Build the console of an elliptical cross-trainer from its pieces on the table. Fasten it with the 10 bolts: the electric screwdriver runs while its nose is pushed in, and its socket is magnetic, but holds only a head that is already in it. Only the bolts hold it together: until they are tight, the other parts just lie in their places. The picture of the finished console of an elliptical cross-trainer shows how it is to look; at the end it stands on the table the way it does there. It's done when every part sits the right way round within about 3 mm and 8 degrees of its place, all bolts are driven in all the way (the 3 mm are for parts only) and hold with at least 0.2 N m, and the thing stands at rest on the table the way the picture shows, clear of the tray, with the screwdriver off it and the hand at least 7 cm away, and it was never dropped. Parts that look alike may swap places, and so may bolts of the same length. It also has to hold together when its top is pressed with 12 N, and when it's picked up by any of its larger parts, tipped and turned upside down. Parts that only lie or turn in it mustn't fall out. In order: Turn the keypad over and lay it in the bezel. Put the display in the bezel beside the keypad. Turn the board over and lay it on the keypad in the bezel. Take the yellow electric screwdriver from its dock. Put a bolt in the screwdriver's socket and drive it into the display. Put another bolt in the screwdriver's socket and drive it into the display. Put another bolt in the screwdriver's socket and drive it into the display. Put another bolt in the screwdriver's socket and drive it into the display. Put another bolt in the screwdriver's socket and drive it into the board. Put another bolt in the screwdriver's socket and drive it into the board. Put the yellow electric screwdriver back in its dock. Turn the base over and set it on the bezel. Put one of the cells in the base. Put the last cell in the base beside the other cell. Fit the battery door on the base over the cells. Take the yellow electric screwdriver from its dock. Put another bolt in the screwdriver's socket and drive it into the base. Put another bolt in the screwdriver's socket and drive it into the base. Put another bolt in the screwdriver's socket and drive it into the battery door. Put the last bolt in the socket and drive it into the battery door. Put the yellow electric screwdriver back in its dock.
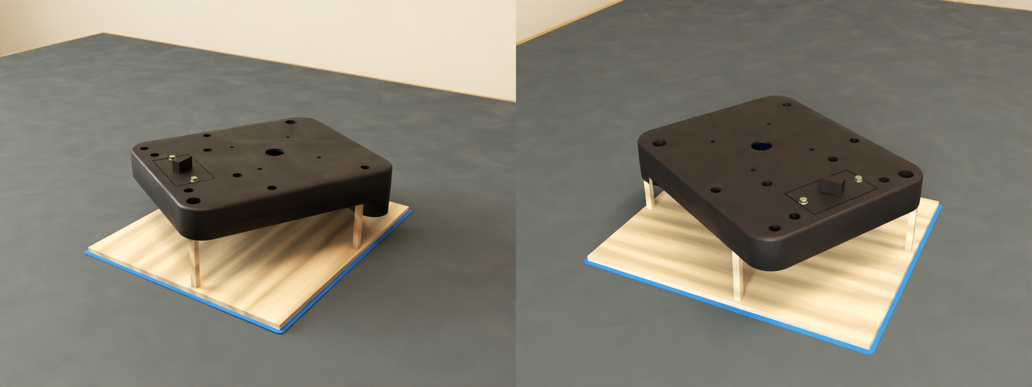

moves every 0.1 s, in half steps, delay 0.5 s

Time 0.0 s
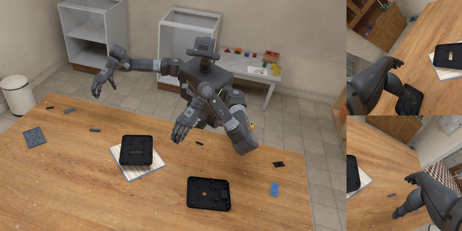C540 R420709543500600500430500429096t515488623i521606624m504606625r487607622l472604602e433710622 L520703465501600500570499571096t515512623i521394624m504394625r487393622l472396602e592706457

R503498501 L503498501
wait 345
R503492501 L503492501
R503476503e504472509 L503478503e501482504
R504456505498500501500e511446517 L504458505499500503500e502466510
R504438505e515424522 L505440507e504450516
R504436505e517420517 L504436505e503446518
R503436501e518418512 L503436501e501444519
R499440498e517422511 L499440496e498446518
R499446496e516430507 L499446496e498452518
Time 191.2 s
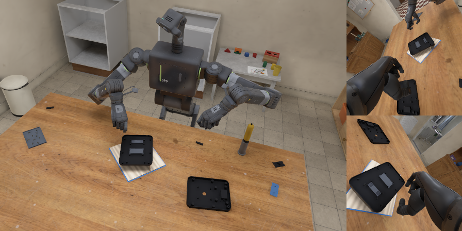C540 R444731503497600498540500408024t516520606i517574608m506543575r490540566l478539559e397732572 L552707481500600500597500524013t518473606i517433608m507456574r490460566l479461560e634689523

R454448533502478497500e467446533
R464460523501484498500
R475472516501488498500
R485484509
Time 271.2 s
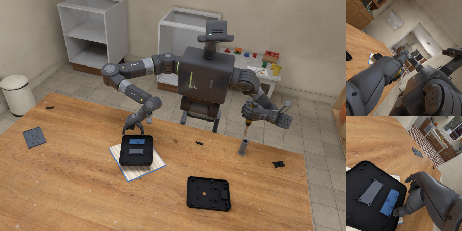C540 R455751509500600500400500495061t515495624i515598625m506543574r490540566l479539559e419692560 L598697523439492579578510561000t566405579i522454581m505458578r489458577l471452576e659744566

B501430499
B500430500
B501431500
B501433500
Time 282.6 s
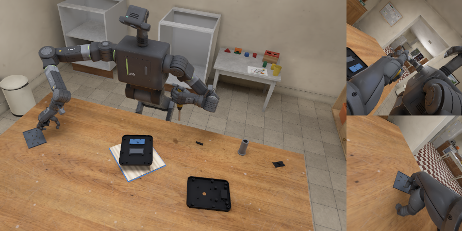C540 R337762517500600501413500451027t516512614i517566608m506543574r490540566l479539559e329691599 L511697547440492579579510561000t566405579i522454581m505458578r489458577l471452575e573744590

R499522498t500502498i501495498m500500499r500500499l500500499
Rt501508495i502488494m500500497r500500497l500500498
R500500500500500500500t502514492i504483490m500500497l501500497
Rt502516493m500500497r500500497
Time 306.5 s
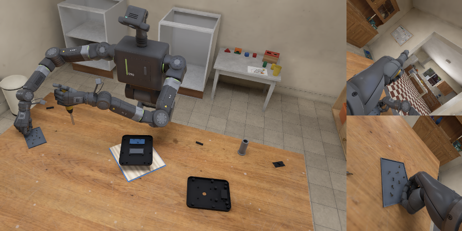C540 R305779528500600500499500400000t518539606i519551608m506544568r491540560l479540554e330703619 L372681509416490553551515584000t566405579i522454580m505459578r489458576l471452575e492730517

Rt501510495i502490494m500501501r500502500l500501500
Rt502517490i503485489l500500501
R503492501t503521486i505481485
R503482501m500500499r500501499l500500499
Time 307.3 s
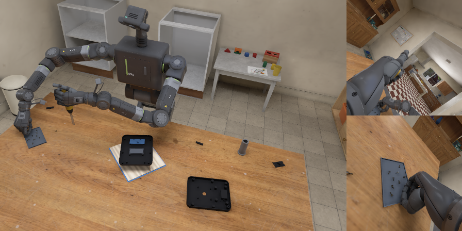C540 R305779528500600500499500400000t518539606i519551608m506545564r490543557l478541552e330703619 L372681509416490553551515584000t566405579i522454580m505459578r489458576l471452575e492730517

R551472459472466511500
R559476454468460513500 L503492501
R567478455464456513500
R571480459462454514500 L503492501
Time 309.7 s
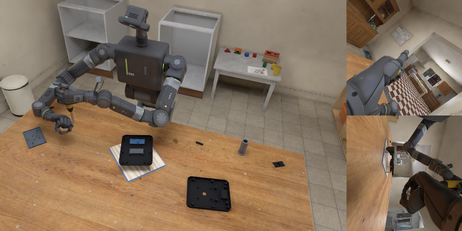C540 R374752504545539420588467534000t518539606i519551608m506545563r490543556l478542551e344734607 L373679509416490553551515584000t566405579i521454580m505459578r489459576l471452575e492730517

R579482521473466510500e511504474 L504498503
R572482502481476508500 L503498501
R560486488488486504500
R542490482 L503500501
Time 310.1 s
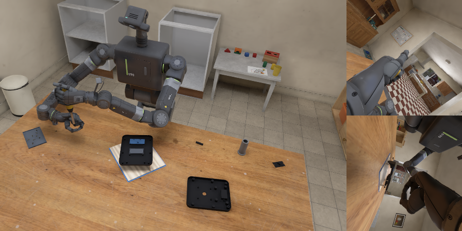C540 R390749508566525429575486564000t518539606i519551608m506545563r490543556l478542551e348738601 L373680509416490553551515585000t566405579i521454580m505459578r489459576l471452575e492731517

R529492487
R514494492500500500500
hold
hold
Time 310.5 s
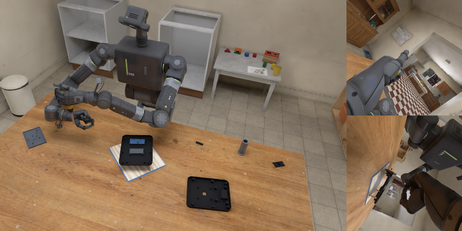C540 R404745510576519438563500577000t518539606i519551608m506545563r490543556l478542551e350739595 L373681509416490553551515585000t566405579i521454580m505459578r489459576l471452575e492731518

hold
hold
hold
hold
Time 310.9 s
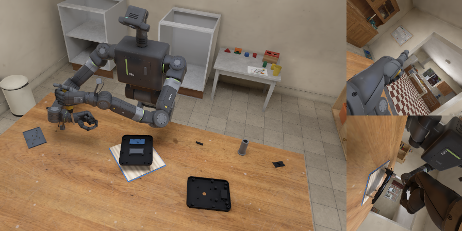C540 R408745508577519439562500578000t518539606i519551608m506545563r490543556l478542551e352740592 L373681509416490553551515585000t566405579i521454580m505459578r489459576l471452575e492731518

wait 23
L506498503
L520502507497496499500
L536506512497492499500
L551510518500488500500
L562512521500488500500
L564514522500486500500
L563514520499486498500
Ri505480483 L556514520499488498500
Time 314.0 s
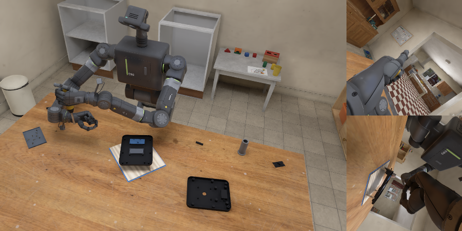C540 R408745507577519439563500578000t518539606i519551608m506545563r490543556l478542551e352740592 L375682510415490552550516585000t566405579i521454580m505459578r489459576l471452575e493734520

L545512517497492499500
L530512513498494501500
L515508508
L507504505
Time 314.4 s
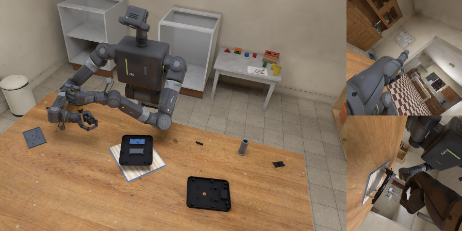C540 R408745508577519439563500578000t518539606i519551608m506545563r490543556l478542551e352740592 L386685513411489544542515589000t566405579i521455580m505459578r489459576l471452575e498746530

hold
hold
hold
hold
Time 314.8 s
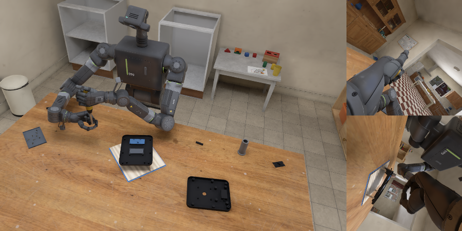C540 R408745508577519439563500578000t518539607i519551608m506545563r490543556l478542551e352740592 L393688515408489538537516592000t566405579i521455580m505459578r489459576l471452575e501752536

hold
hold
hold
L503496501499500498500
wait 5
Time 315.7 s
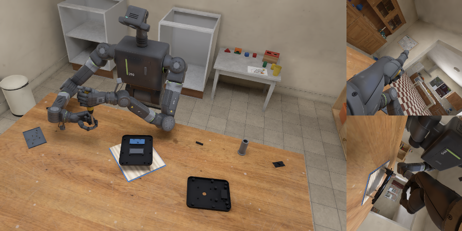C540 R408745508577519439563500578000t518539607i519551608m506545563r490543556l478542551e352740592 L393688515408489539537516592000t566405579i521455580m505459578r489459576l471452575e502752536

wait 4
R504494503
R504490503
R502486504
R501486502
R501488502
R503490501
R501492502
R501492502
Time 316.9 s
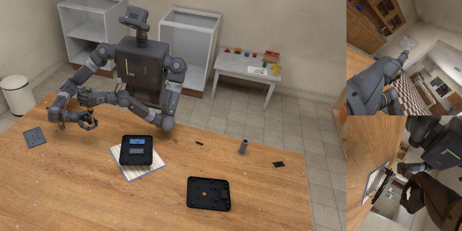C540 R408744508577519439563500578000t518539607i519551608m506545563r490543556l478542551e352740592 L393688515408490539537516592000t566405579i521455580m505459578r489459576l471452575e502752535

hold
R503494501
R503494501
hold
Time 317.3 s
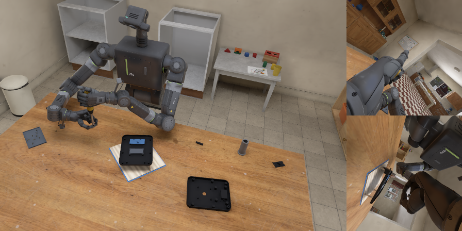C540 R408742508577519439563500578000t518539607i519551608m506545563r490543556l478542551e351739592 L393688515408490539537516592000t566405579i521455580m505459578r489459576l471452575e502752535

R504494503
Rt502520486
hold
hold
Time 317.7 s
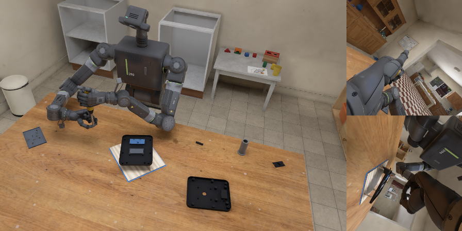C540 R407742508577519438563500578000t518539607i519551608m506545563r490543556l478542551e351739592 L393688515408490539537516592000t566405579i521455580m505459578r489459576l471452575e502752535

hold
hold
hold
R503498501
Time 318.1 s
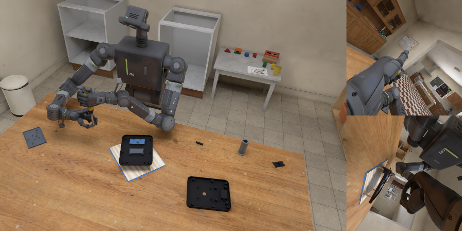C540 R408741508577519439563500578000t518539607i519551608m506545563r490543556l478542551e351739592 L393688515408490539537516592000t566405579i521455580m505459578r489459576l471452575e502752535

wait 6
R503500501
hold
hold
R502498504
hold
hold
hold
hold
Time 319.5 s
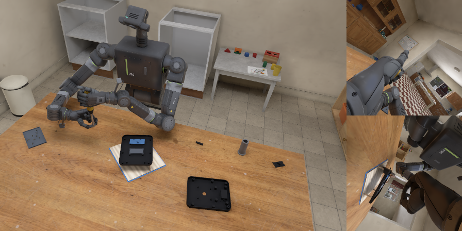C540 R408741508577519439563500578000t518539607i519551608m506545563r490543556l478542551e351739592 L393688515408490539537516592000t566405579i521455580m505459578r489459576l471452575e502752535

hold
R503496501
R504494500
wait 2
R501496502
hold
R500496500
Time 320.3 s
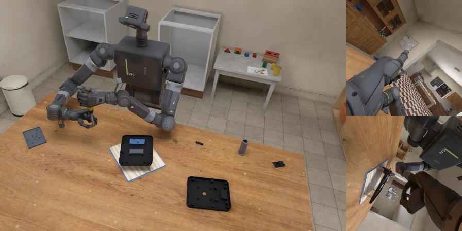C540 R408741508577519439563500578000t518539607i519551608m506545563r490543556l478542551e351739592 L393688515408490539537516592000t566405579i521455580m505459578r489459576l471452575e502752535

R503496501
hold
R503498501
hold
hold
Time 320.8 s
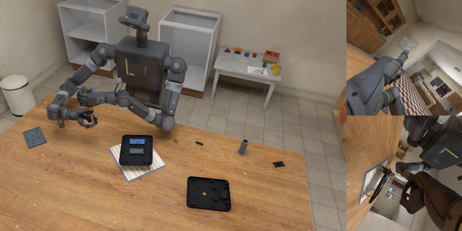C540 R408741508577519439563500578000t518539607i519551608m506545563r490543556l478542551e351739592 L393688515408489538537516592000t566405579i521455580m505459578r489459576l471452575e502752535

hold
hold
hold
hold
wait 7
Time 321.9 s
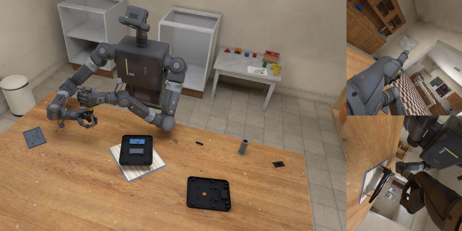C540 R408741508577519439563500578000t517539606i519551608m506545563r490543556l478542551e351739592 L393688515408489539537516592000t566405579i521455580m505459577r489459576l471452575e502752536

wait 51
R503498501t502519487
Rt501510494i502489492
Rt500501500i500499500
Rt500499500i500501500
Rt500498500i499502500
Rt500497500i499503500
Rt500497500i499503500
Rt500494500i499508500m500501503r500500503l500499501
Rt500497500m500500505r500498506l501498505
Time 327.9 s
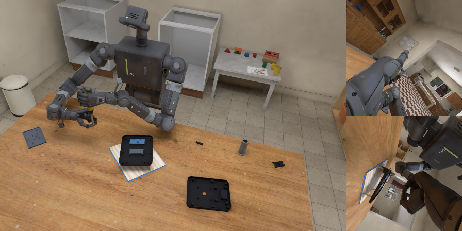C540 R408741508577519439563500578000t517539607i519552609m506545563r490543556l478542551e351739592 L393688515408489539537516592000t566405579i521455580m505459577r489459576l471452575e502752535

Rm500497506r500499504l500499504
Rm500499506r500497504l500499503
Rm500501504r500498504l500500502
Ri500499499m500501503
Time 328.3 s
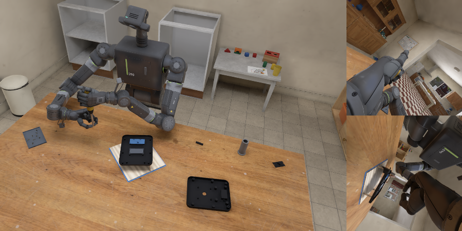C540 R408741508577519439563500578001t517535607i518556608m506545564r490543557l478541551e351739592 L393688515408490539537516592000t566405579i521455580m505459577r489459576l471452575e502752535

R499504503i500499499m500500502l501500502 L503492501
R497514506r500501501 L503484501
R483516516503502501500m500500502l500500502 L508472498499502498500
R468508529506504503500r500500501l500500502e478486535 L518464495500504496500e511474462
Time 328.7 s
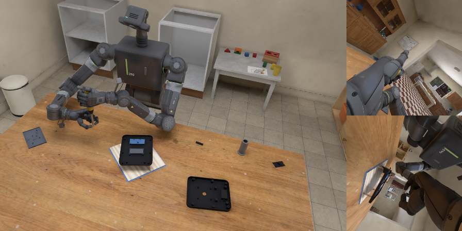C540 R408741508577519439563500578005t517533607i518561609m506544571r490540563l478539556e351739592 L393688515408490539537516592000t566405579i521455580m505459577r489459576l471452575e502752535

R469500526517512507500 L536464487499506494500e545458437
R490498507531522511500 L557468479498508492500e576448425
R514502488542530514500 L571478471498510492500
R521504480546532514500 L579488466500512491500e593458454
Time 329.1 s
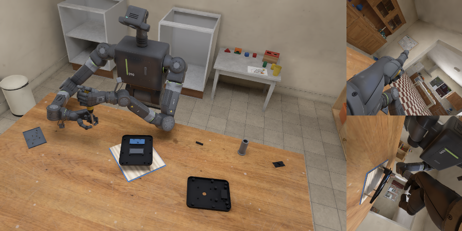C540 R406743509576519438563500578004t517533607i518561608m507544573r490540565l479539558e351739593 L394686515408490539537516592000t566405579i521455580m505459577r489459576l471452575e501751534

R520506478546532514500 L579498466499510494500
R518506479546532514500 L578506467498510496500
R520506478544532515500 L576514468500508500500e607462488
R519504476545534517500 L578520467
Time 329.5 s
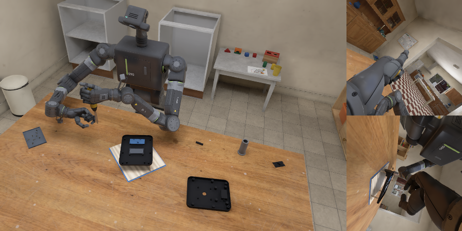C540 R403744511567535434572491568004t517533607i518561608m507544574r490540566l479539559e346736598 L402681511410493543542514590000t566405579i521455580m505459577r489459576l471452575e512742523

R521506475545534517500 L578526467499502503500
R522506477546532514500 L572528470499502503500i500501496
R521506475546532514500 L567534473500500504500
R518506474546532514500 L565540477500500504500
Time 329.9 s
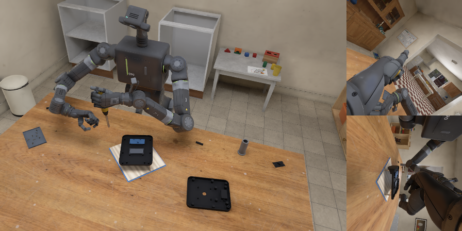C540 R405747506548561437586481547004t517533607i518561608m507544574r490540566l479539559e344731595 L417682505413495549548513587000t566405579i521455580m505459577r489459576l471452575e531736519

R518508474545534517500 L559546479498498505500
R518510474545534517500 L553548480498496505500r500500496
R518510474544532515500 L543548483
R514510476541530512500 L533546489499498503500
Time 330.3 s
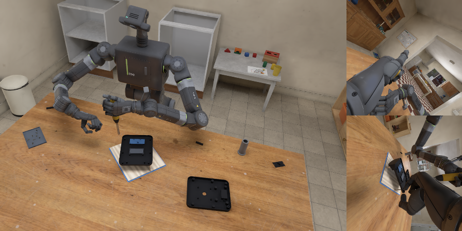C540 R408750502528582451596479521004t517533607i518561608m507544574r490540566l479539559e344727587 L431688498413493549548514587000t566405579i521455580m505459577r489459576l471452575e548733522

R514508479536526512500 L521542493499498503500
R511506483531522511500 L512540498
R510506485525518509500 L505532502
R508504489519514506500 L503524501
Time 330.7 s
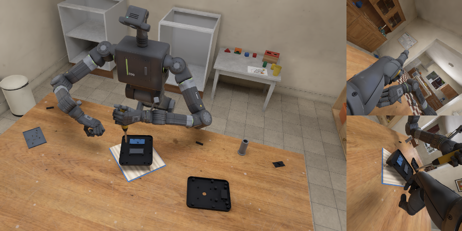C540 R411752497511596474599487494004t517533607i518561608m507544574r490540566l479539559e348723575 L442698494412490547545515588000t566405579i521455580m505459577r489459576l471452575e553741533

R505500493511508503500 L501514502
R502498499
hold
hold
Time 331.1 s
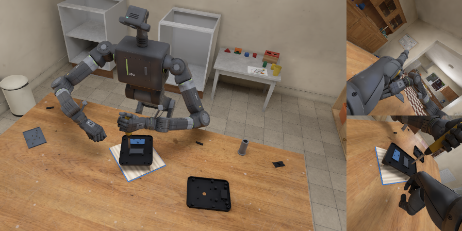C540 R413754494501600495597497477004t517533607i518561608m507544574r490540566l479539559e353721565 L445706492412488546544516588000t566405579i521455580m505459577r489459576l471452575e551747540

hold
hold
hold
hold
